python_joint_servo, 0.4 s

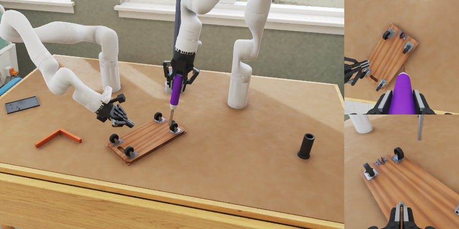R joints -35 71 -65 105 20 41 79, 434 -102 80, -25 69 -68, 96 27 -7, 2. L joints -11 19 -50 97 10 61 140, 421 99 280, 6 -18 -98, 1 98 -18, 36. Camera 1430 303 868, -80 -18 -57, -22 98 0
right.servo_j([-0.614, 1.238, -1.140, 1.826, 0.347, 0.720, 1.381])
right.gripper.move(0.002)
left.servo_j([-0.184, 0.333, -0.871, 1.699, 0.166, 1.071, 2.436])
left.gripper.move(0.036)

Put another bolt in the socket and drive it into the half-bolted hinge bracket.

right.servo_j([-0.747, 1.070, -1.049, 1.922, 0.297, 0.760, 1.229])
right.gripper.move(0.000)
left.servo_j([-0.044, 0.402, -0.801, 1.517, 0.291, 1.339, 2.362])
left.gripper.move(0.027)
